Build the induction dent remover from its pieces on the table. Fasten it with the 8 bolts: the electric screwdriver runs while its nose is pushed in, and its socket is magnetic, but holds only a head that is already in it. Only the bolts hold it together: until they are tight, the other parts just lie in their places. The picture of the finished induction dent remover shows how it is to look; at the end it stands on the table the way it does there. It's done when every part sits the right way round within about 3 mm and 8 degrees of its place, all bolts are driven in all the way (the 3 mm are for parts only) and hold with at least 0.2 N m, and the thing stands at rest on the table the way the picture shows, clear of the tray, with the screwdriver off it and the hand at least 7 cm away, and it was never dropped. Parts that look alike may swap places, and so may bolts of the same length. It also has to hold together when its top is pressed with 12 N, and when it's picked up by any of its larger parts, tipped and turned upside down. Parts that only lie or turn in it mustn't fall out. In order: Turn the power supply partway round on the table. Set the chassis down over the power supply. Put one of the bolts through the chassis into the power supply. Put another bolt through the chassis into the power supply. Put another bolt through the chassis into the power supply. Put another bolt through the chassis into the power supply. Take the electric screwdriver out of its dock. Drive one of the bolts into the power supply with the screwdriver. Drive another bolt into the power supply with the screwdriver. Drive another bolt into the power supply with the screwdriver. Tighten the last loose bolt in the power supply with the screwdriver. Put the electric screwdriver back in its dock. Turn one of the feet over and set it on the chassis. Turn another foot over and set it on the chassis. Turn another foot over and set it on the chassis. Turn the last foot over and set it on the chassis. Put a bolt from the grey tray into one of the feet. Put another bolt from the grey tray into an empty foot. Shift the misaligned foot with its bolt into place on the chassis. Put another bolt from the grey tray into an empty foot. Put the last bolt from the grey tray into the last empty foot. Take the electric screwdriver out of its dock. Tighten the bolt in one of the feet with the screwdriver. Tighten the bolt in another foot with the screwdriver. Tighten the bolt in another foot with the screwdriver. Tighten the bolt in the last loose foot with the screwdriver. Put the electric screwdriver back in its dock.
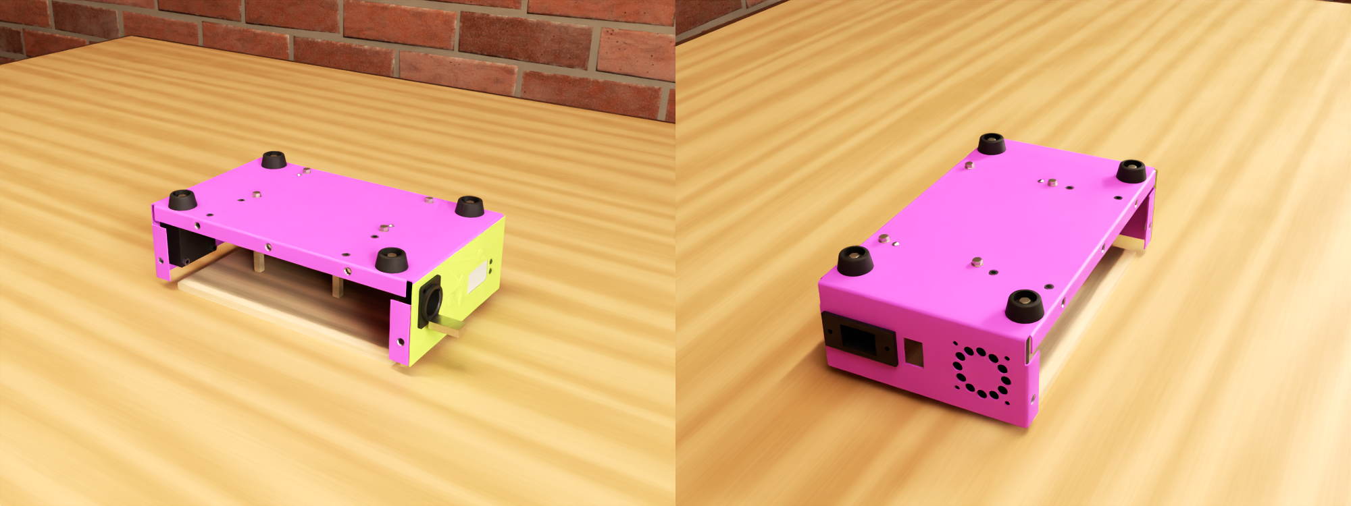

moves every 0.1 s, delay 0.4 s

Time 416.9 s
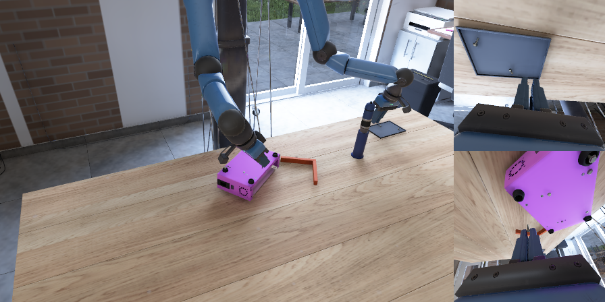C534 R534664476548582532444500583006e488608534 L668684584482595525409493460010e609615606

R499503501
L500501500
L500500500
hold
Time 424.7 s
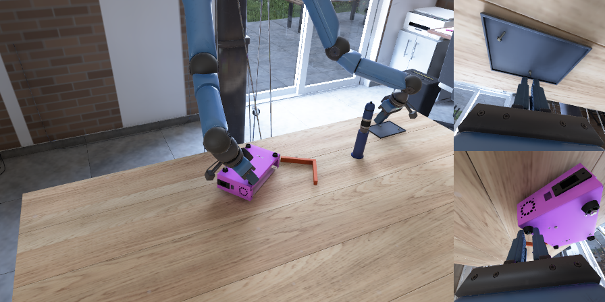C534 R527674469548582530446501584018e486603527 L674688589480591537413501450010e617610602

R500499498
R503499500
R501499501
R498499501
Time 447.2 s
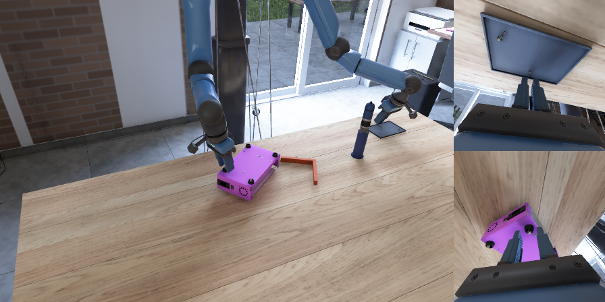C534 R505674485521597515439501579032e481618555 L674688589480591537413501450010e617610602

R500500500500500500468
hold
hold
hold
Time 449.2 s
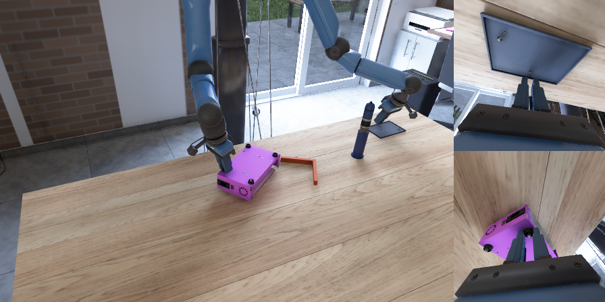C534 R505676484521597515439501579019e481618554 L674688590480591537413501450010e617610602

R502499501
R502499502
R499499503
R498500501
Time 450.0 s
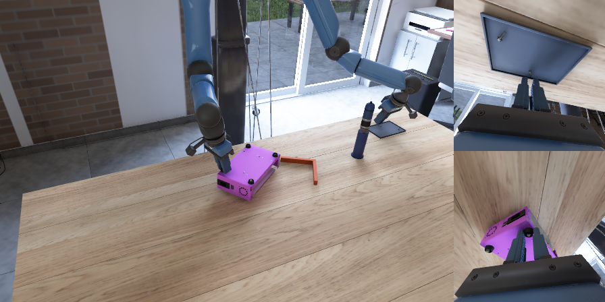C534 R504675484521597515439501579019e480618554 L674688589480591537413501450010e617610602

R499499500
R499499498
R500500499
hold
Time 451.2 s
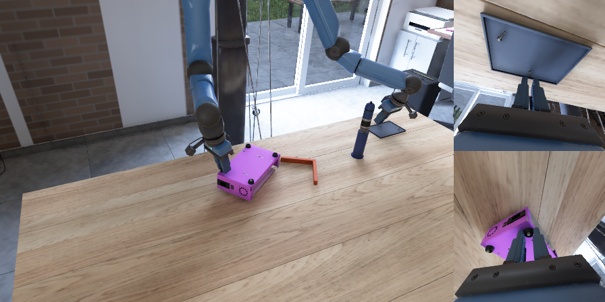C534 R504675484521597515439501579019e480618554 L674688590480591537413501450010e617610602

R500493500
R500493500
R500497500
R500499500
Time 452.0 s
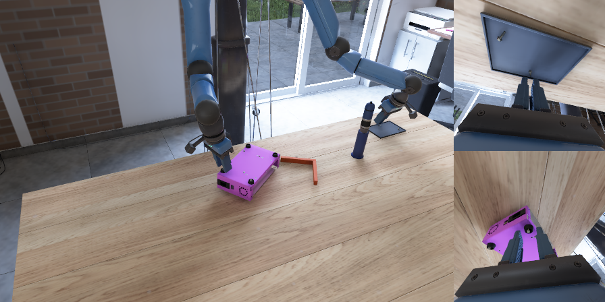C534 R504673484521597515439501579030e480618554 L674688590480591537413501450010e617610602

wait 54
L500500500
L500502500
L500505500
L500506500
L500506501
L500505501
L500504500
hold
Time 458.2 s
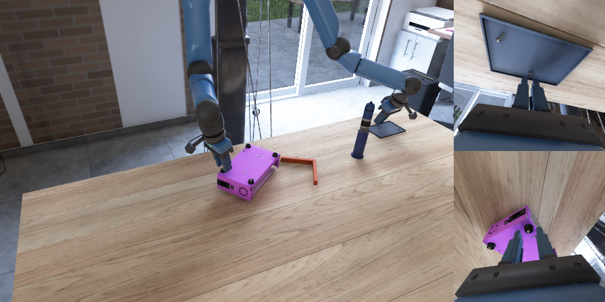C534 R504673484521597515439501579030e480618553 L674690589480591537413501450010e618610602

hold
hold
hold
hold
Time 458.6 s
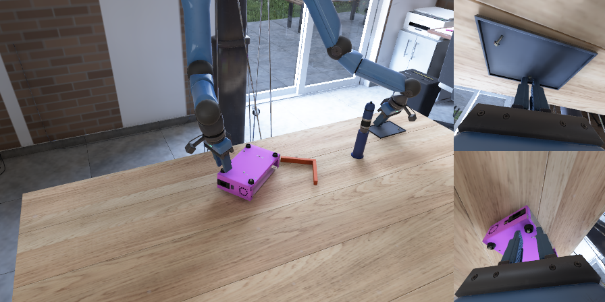C534 R504673484521597515439501579030e480618553 L674691590480591537413501450010e619609602

L499501500500500500497
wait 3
L500501501500500500497
hold
hold
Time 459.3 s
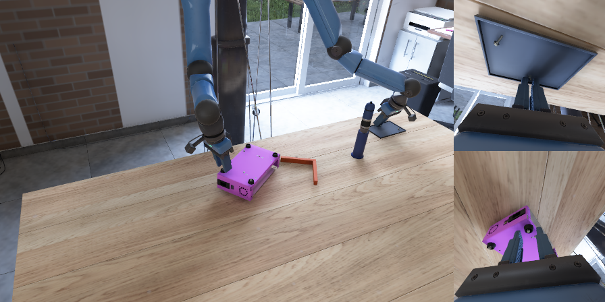C534 R504673484521597515439501579030e480618553 L674691589480591537413501451004e619609602

hold
hold
L500501500500500500507
hold
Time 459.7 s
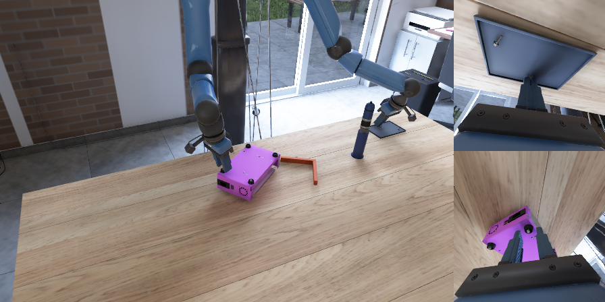C534 R503673484521597515439501579030e480618553 L674691589480591537413501451002e619609602

hold
hold
hold
hold
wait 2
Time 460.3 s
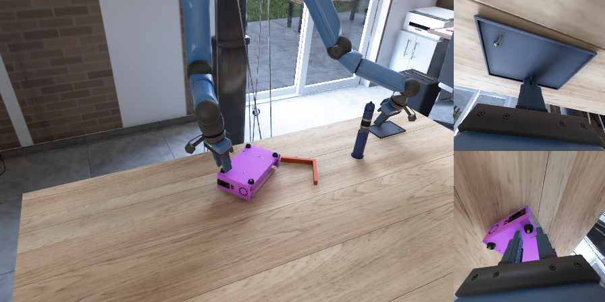C534 R504673484521597515439501579030e480618553 L674691590480591537413501451002e619609602

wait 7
L500501500500500500490
R500498500 L500499501
R501496501 L500498501
R502494502 L499495500499500500500
R504492502 L498492497498501500500
R512492505499499502500 L495491492493504499500
R522492509498498503491 L489491487487508498500
R533493515498497503500 L481494482483513497500
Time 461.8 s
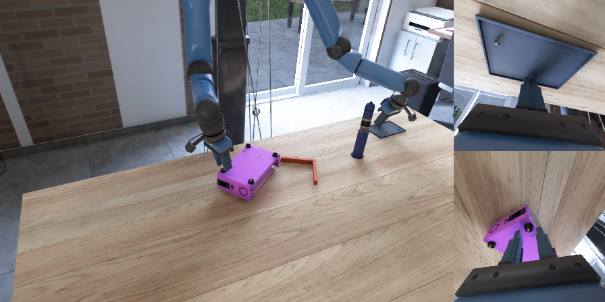C534 R504671484521597515439501579030e480618554 L674690590480591536413501451002e618610602

R541494518499497502484 L474495478481517497500
R544496520501498500500 L468494479483520498500
R545497521503498499500 L462492480486521500500
R544497523504498497500 L459492482490521501500
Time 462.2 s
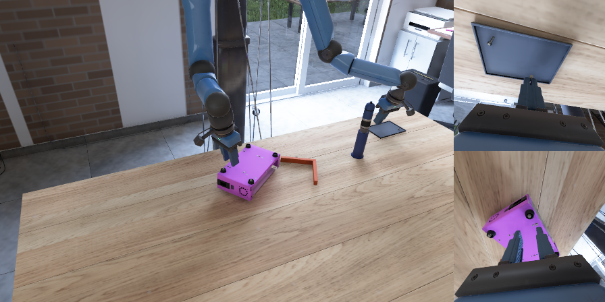C534 R514668488517598513437501577030e483619557 L669687584487597522408496462002e607616607

R542497525505498495500 L459493484492521501500
R542498526505499494500 L461492485492520501500
R543498526504499494500 L464491485491519502500
R544497527504499494500 L463492483489519505500
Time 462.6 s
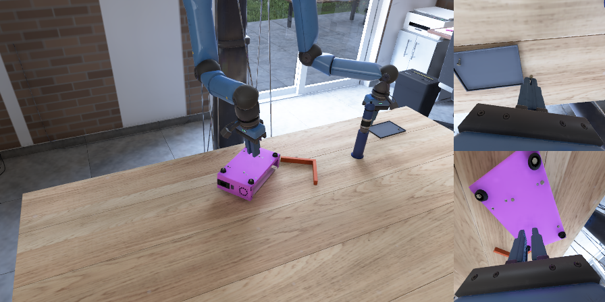C534 R533666498517597517434499575014e488619559 L653683575493600504400493494002e590621615

R544495527504499494500 L462495481487519507500
R543493526504499494500 L461497477485518510500
R541493526505499494500 L461498472484516514500
R541493527505500494500 L461499468483513517500
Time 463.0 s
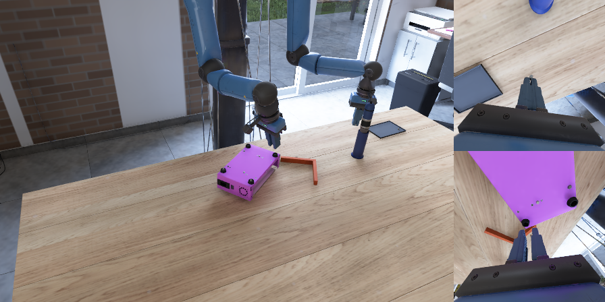C534 R552665510524594524432499574014e492619561 L636679567490599493403492525002e580623621

R541494528504500494500 L461498467483511518500
R541493528504500494500 L461494469480510517500
R541491528504501494500 L463489472477509515500
R539491527503501495500 L467485479476508511500
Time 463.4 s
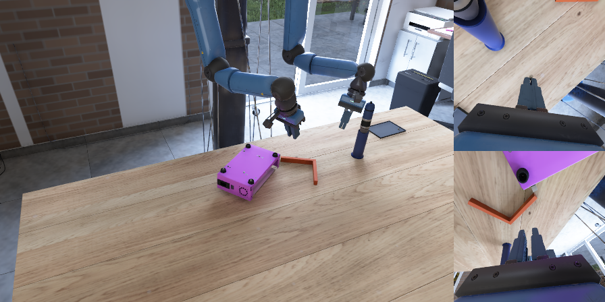C534 R568663521531590530431499573014e496618561 L621679557471593477413485548002e577623622

R535494526503500496500 L473484487476507507500
R527499519503500496500 L480486493480504504500
R516504512502501497500 L487490496487502502500
R507506505 L493495498494501501500
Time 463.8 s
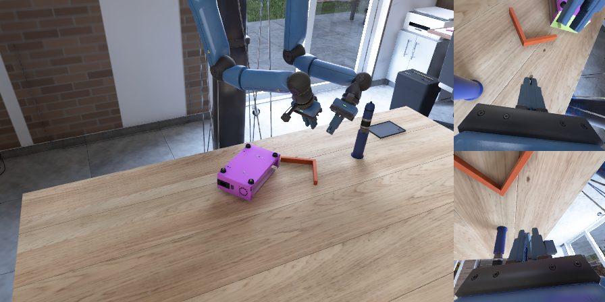C534 R586660534538586535432500573014e501617563 L605675544447573457426485566002e578623622

R502506501
R500503499 L499500499
hold
L500500500499500500500
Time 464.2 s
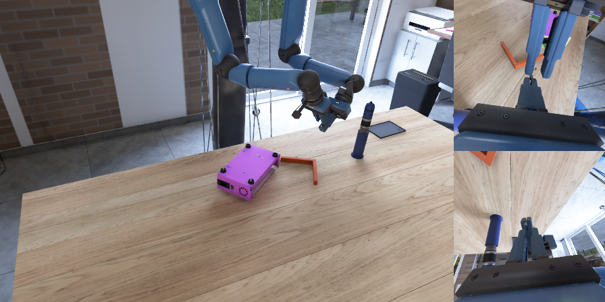C534 R597660542541583537432500574014e506616564 L597670541441558444431500572002e573623626

hold
hold
hold
hold
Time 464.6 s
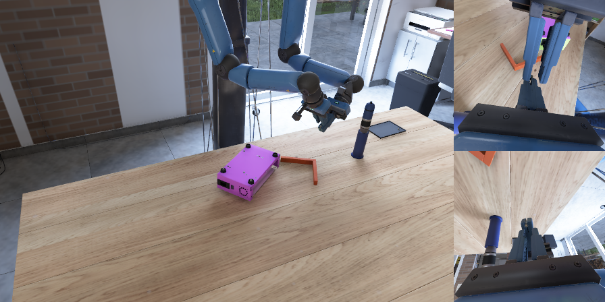C534 R597661542542583537432501574014e506616564 L596670540441558444431500572002e573623626

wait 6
R500501500
R500503499
R501505499
R501506499
R501506499
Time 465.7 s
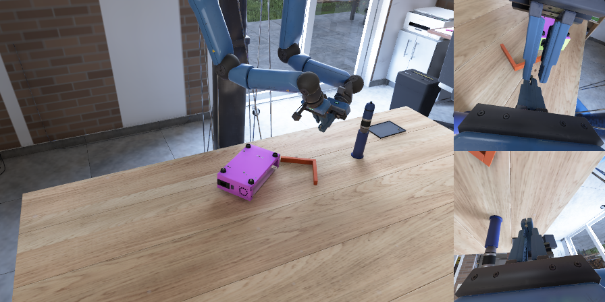C534 R597661542542583537432501574014e505616564 L597670540441557443431500572002e573623626

R501503499
hold
hold
R500500500500500500486
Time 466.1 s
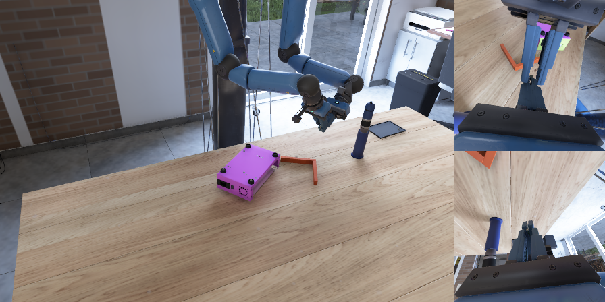C534 R597664542542583538432501574014e506616563 L597670540441557443431500572002e573623626

hold
hold
hold
hold
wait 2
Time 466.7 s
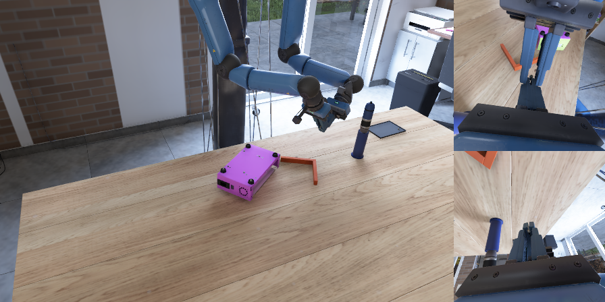C534 R597664541542583537432501574010e506615563 L597670540441557443431500572002e573623626

hold
hold
hold
hold
L500500501500500500520
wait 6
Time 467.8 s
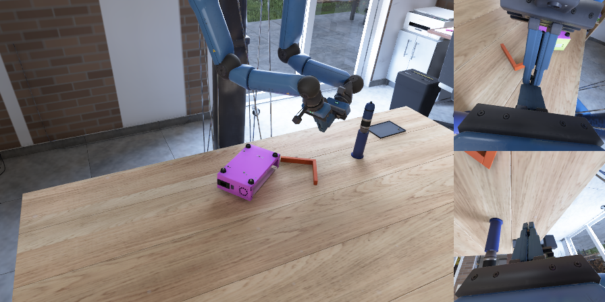C534 R597664541542583538432501574006e506615563 L597670540441557443431500572014e573623626

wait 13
L500499500
R500498500 L501498501
R500497500 L504497503
R499495500 L507496506500501499500
R495494499 L513495508499503497500
R489495498500501500500 L520497510497507492500
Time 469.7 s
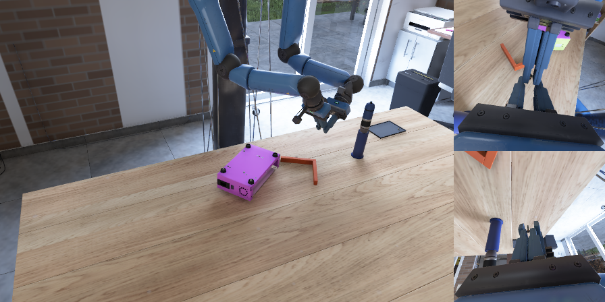C534 R597664541542583537432501574006e506615563 L597670540441557443431500572022e573623626

R482497496501502500500 L527500512495512487493
R474500494501503500500 L536506513492517482500
R469501491501504500500 L542510514491520479488
R467502491501504500500 L543511515491522477500
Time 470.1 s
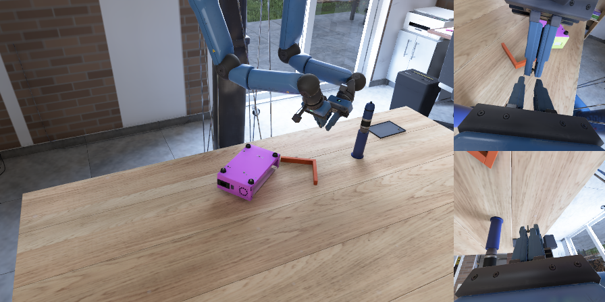C534 R596662541542583537432501574006e505616563 L600668543441558444432502573022e573623625

R467503490500504500500 L544511516491523476500
R467503490500504500500 L546512516491523477500
R467501491500504500500 L546512515491523477500
R468499492500504500500 L545511515491523477500
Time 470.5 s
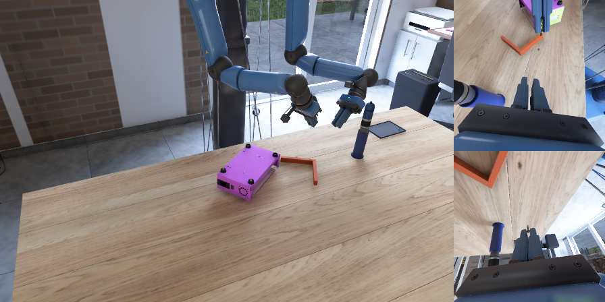C534 R584662537544582536437500577006e495619567 L617671550446569452460529587009e583622619

R468499492500504500500 L545509516492523477500
R467501491500505500500 L546508515492524476500
R466501490500505500500 L547508514493524476500
R466501491500505500500 L546509514493524477500
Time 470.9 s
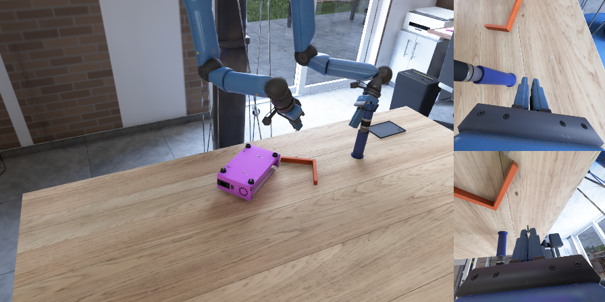C534 R569663533547582533442500581006e486622572 L637676557457580459506548588009e593621615

R466501491500505501500 L546508514493524477500
R466501491500505501500 L547505515494524476500
R467501491500505500500 L548504515494524477500
R468502492500505500500 L547505515494524477500
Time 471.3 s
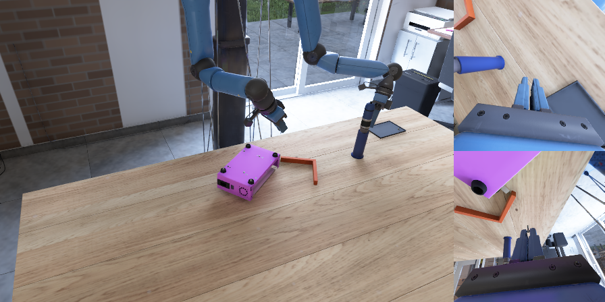C534 R554663528550582530448500585006e480623577 L657680565472589463552547571009e601619614

R471504492499505501500 L544505513495522477500
R474506493499505501500 L537505511496519480500
R479508495500504501500 L528505508498515484500
R487510497500502501500 L516507504499510490500
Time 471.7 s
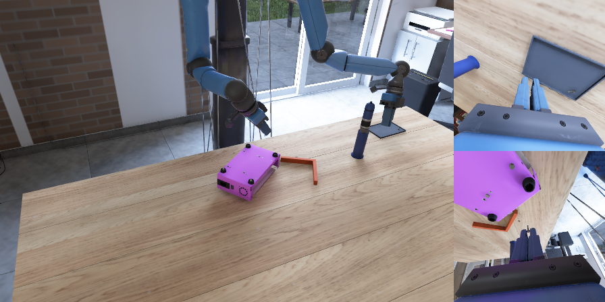C534 R540663524551582526454500589006e477623581 L675682571487592462584531545009e608617614

R494510498 L508507501499505495500
R498507499 L503506500
R499504500 L500503499
hold
